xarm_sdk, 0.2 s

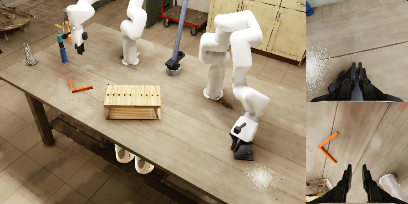R 371 -480 200, 0 0 -100, -92 -39 0, 24. L 450 623 65, 66 -8 -75, -20 -98 -6, 6. Camera 1419 793 1126, -63 -42 -65, -56 83 0
right.set_servo_cartesian([370.6, -480.0, 200.0, -179.9, 0.0, -66.8])
right.set_gripper_position(233)
left.set_servo_cartesian([449.6, 623.1, 65.5, -175.2, -41.1, -14.7])
left.set_gripper_position(58)

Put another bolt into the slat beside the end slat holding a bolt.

right.set_servo_cartesian([370.5, -480.0, 200.0, -179.9, 0.0, -66.8])
left.set_servo_cartesian([478.9, 579.7, 85.4, -170.1, -32.9, -25.2])
left.set_gripper_position(2)
